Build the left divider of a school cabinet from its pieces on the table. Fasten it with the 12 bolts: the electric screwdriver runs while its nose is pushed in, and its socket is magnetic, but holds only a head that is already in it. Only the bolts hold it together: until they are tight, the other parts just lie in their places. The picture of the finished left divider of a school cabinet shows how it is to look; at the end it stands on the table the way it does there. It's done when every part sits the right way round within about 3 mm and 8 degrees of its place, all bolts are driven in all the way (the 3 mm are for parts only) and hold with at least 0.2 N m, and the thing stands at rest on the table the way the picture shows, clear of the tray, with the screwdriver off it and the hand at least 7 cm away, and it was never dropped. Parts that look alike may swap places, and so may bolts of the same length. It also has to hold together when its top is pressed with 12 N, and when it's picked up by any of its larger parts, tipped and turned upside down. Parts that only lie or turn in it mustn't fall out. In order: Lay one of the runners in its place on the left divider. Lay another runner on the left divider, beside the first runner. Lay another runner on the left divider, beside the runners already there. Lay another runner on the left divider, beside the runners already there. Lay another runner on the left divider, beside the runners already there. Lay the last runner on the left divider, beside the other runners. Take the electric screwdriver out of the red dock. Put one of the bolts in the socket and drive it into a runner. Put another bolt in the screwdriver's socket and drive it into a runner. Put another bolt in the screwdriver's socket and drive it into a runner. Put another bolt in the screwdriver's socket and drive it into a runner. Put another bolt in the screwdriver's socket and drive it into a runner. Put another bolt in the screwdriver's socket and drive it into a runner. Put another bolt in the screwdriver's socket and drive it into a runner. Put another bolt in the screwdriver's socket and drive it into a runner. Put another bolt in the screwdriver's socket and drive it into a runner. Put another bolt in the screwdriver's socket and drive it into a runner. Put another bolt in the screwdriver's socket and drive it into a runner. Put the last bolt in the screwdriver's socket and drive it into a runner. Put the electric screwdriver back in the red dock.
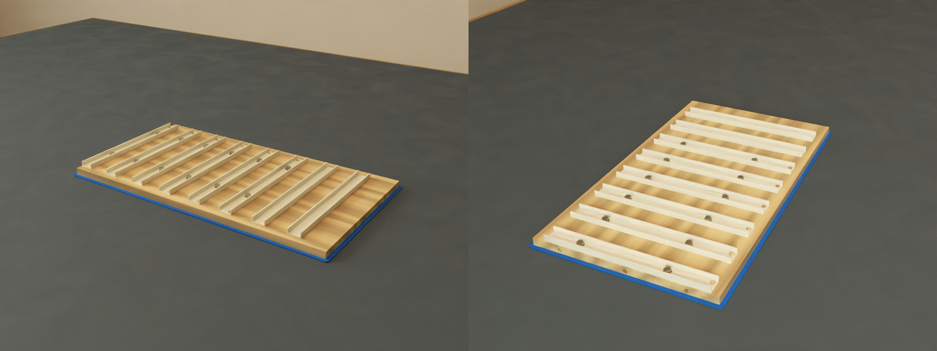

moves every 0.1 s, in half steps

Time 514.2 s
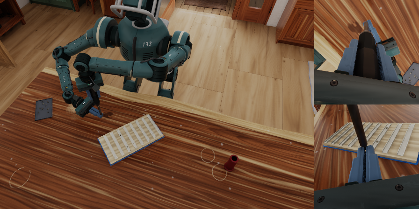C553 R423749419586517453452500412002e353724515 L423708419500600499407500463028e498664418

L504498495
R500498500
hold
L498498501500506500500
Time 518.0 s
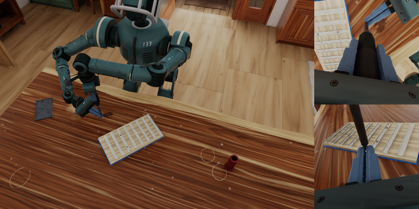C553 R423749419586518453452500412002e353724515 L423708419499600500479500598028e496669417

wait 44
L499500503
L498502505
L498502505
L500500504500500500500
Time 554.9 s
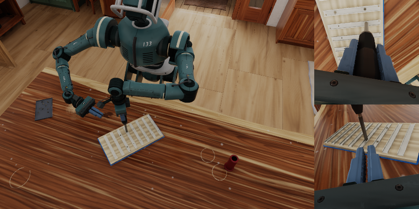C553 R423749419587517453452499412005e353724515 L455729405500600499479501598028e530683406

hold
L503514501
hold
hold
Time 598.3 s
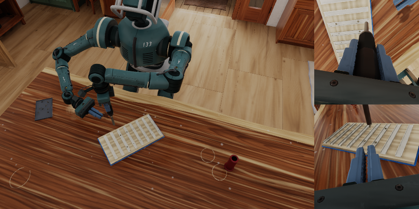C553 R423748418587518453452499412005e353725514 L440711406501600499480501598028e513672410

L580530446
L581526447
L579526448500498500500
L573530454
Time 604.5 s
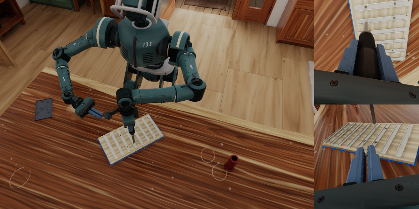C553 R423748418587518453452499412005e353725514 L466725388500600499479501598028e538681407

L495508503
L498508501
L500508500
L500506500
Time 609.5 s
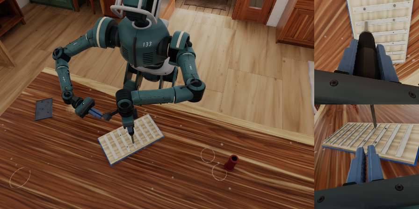C553 R423748418587518453452499412005e353725514 L465727388500600499479501598028e537682407

L505504497
hold
hold
hold
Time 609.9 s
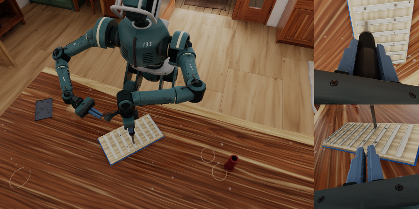C553 R423748418587518453452499412005e353725514 L466728387500600500479500598028e538683407

L499498498
L497496499
L496496502
hold
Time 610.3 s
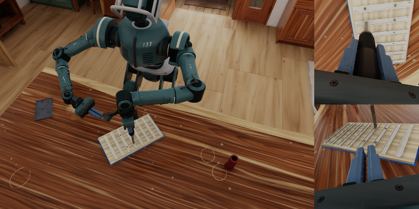C553 R423748418587518453452499412005e353724514 L465728387500600500479501598028e537683407

hold
hold
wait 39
L500502500
R500500500500500500504 L501508502
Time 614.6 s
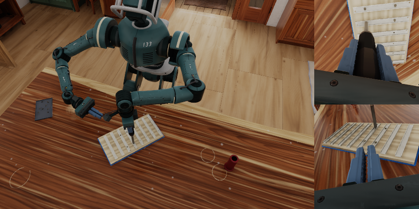C553 R423748418587518453452499412006e353725514 L465729388500600499479501598028e537683407

R488498504504502498500 L501510502
R471498508510502497500 L500510500
R456500511522504495500 L500512500
R448500513533508494500
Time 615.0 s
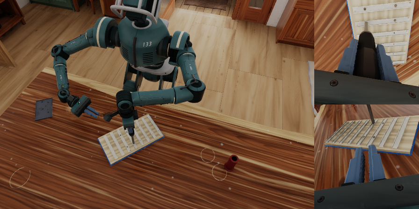C553 R417748419586520453451508413009e351722516 L465729388500600499479501598028e537683407

R445500515546512492500e480450515
R445500515558516490500 L501510502
R444502513572522488500
R444504513583528487500 L500510500
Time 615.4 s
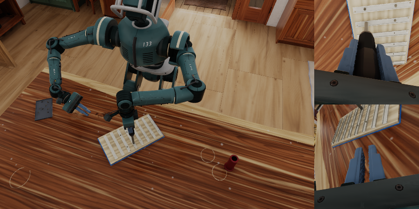C553 R405749422582535455443546432009e348711519 L465729388500600499479501598028e538683407

R441506512588538487500 L499510498
R440508515588544488500
R439508518588550488500 L500512500
R440508515587556489500 L500512500
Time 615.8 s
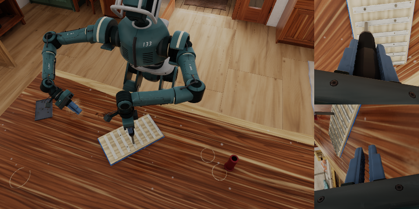C553 R390751426570559461437578504009e346702521 L465730388500600499479501598028e537683407

R442508514583560491500
R442506514580564493500
R440506515576570495500 L500512500
R439506513571574498503
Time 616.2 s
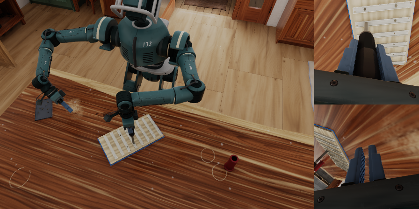C553 R378752429557575468456561566009e345698521 L465730388500600499479501598028e537683407

R438506514567578499503
R439508513564580501503
R438510516558584504496
R438512516556586507500
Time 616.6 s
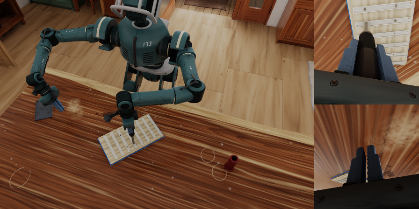C553 R363754434537591479516516597005e345696520 L465730388500600499479501598028e537684407

R439512518550588510500e500486487
R441510517544590511500
R441512517539590514500
R441514517533588517500
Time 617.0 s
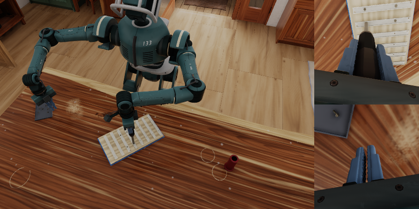C553 R350756437517598491574493567005e345694517 L465730388500600499479501598028e537683406

R443512516524578517500 L500510500
R443510516519568515500
R442510514514556513500
R442514514509542513500
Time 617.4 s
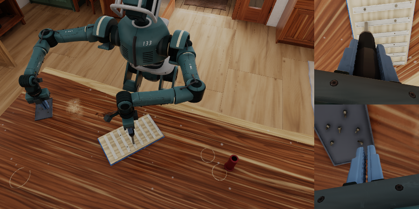C553 R339758440505600498596496527005e345694515 L465730388500600499479501598028e537683406

R445518515507528510500
R454522515503518505500
R469528509501508502500
R484528504
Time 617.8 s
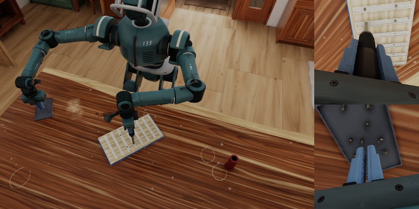C553 R329763443500600501599500512005e345695515 L465730388500600499479501598028e538683406

R496520500500500500500
hold
hold
hold
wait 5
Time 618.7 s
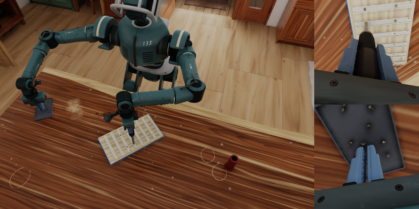C553 R329765443500600500599500512005e345696514 L465730388500600499479501598028e537683406

hold
hold
hold
hold
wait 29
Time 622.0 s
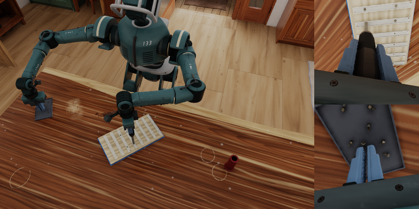C553 R329765443500600500599500512005e345696514 L465730388500600499479501598028e537683406

hold
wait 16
R499504498
R495514496
R495518496
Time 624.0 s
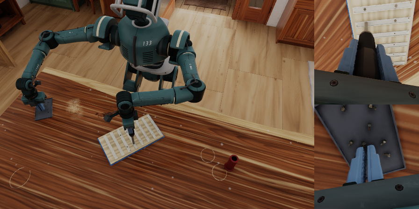C553 R329765443500600500599500512005e345696514 L465730388500600499479501598028e537683406

R498514496
R499508498
hold
hold
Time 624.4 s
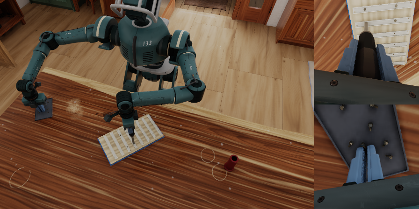C553 R328768443500600500599500512005e346697513 L465730388500600499479501598028e537683406

R500502500500500500495
hold
hold
hold
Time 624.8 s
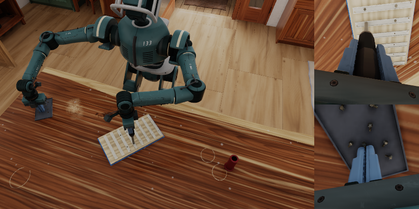C553 R328768443500600500599500512002e346697513 L465730388500600499479501598028e537683406

hold
hold
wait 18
R500492500 L498498501
R500478500 L496482500
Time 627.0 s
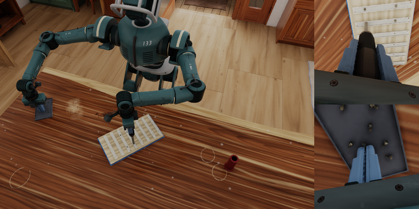C553 R328767443500600500599500512002e345697513 L465730388501600499479501598028e537683406

R509466495500496500500 L493464504498496501500
R522464491498490496500 L488442511499490503500
R536468491497482495500 L478442523500472500500
R543474492494472492500 L458454533500450500500
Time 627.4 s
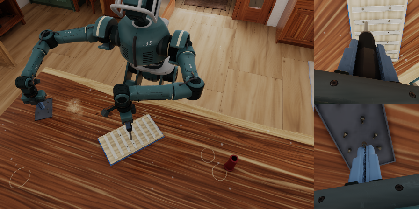C553 R333760441502600500598498520002e345695514 L462720390500600499469501595028e535678407

R548480489490462489500 L445464542500432500500
R550486488489454488500 L442470545501420502500
R552490487486444485500 L441472548500414500500
R552492487480434483500 L439474547500412500500
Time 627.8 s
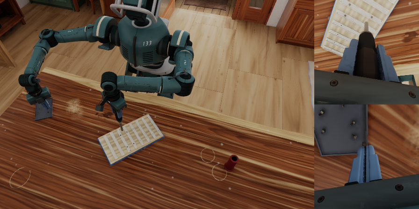C553 R343757439512599494585493552002e345695516 L450713399500600499422501563028e523673408

R554494486474428484500 L437474548498410501500
R554492483469424487500 L442474545501412502500
R555490485465422489500 L444472544501414502500
R556490487461422489500 L443472543500418500500
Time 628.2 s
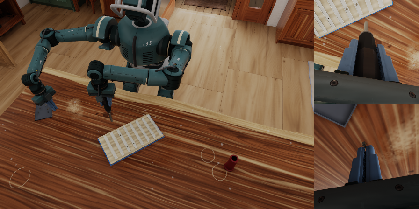C553 R354755436527595485549500587002e345696519 L438708408500600499400500509028e511667412

R555490485457424491500 L441474544500432500500
R554492483453426492500 L442476545500452500500
R556494482450428494500 L455484539500472500500
R555494485446430496500e501502506 L471498526
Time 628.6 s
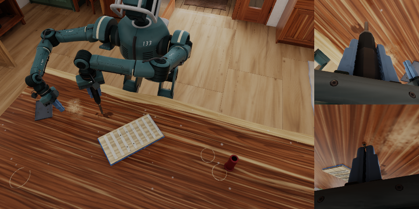C553 R367754432547585475489534594002e345697520 L425703418500600499407500464028e499663418

R555492485442432501500 L486504512
R554492486438434502500 L495504503
R553492489438438502500
R551492490435442504500 L500498500
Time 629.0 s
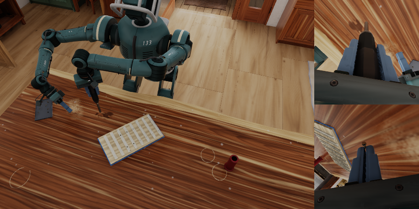C553 R379752429561572467450568554002e346699521 L423704420500600499407500463028e497663419

R552494487431444506500
R554496486428446505500
R554496486428452508500
R552494487424456510500
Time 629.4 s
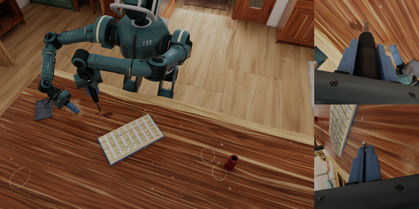C553 R389751426572557461438578499002e346704521 L423704420500600499407500463028e497663419

R552494487422458511500
R552496487421462512500e507532492
R550496488423470512500
R551496490428474512500
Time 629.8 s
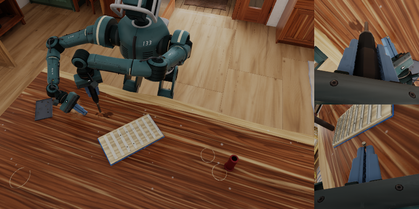C553 R402749423582536455443550435002e348711520 L423704420500600499407500463028e497663419

R553498489436480510500
R554500486444484509500
R552498487454490508500
R550498488465492507500
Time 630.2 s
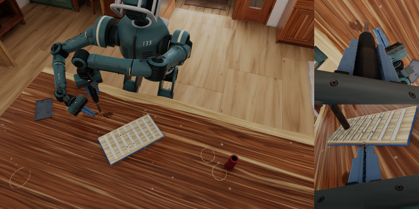C553 R414749420586522453450514414002e352720518 L423704420500600499407500463028e497663419

R544498489475494504500
R537498490484498504500
R527498495492500502500
hold
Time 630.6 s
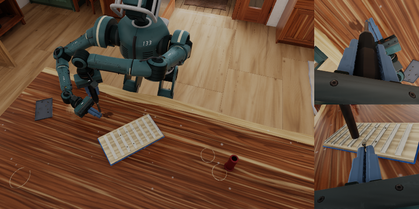C553 R422748419586518453452501412002e354725515 L423704420500600499407500463028e497663419

hold
hold
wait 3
R500500500498500501500
hold
